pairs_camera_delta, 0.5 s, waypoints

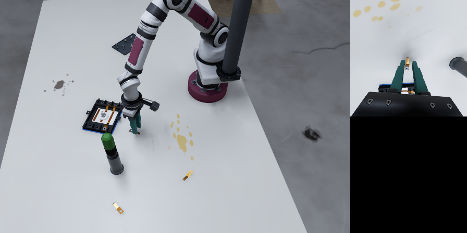R -145 44 1065, -1 63 78, -38 72 -59, 20. Camera 1661, 1 -62 -78

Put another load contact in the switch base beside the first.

position x=-2 y=+12 z=+20 rotation rx=+0.5 ry=+0.1 rz=+0.0 grip=-4
